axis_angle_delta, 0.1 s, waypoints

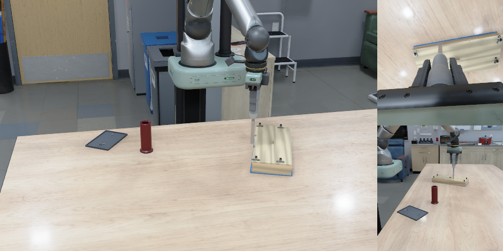R 594 74 198, 0 0 -100, -90 43 0, 35. Base. Camera 2040 -420 771, -90 17 -39, 19 98 0

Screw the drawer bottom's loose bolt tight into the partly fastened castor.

position: 0.2 0.4 -0.2; rotation: -0.20 0.05 0.98 0.2; gripper: 2.5
base: 0.0 0.1 0.0
